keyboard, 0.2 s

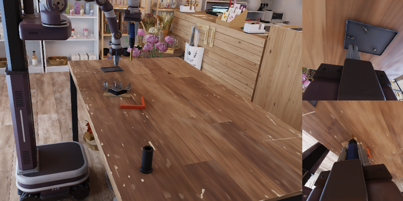R -89 328 1732, 0 100 2, 99 0 -15, 34. L -218 627 2069, 0 100 7, -88 4 -47, 3. Base. Camera 1426, 3 40 91, 100 -7 0

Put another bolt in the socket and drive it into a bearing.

R> x10 L> d1 r14 l4 x3
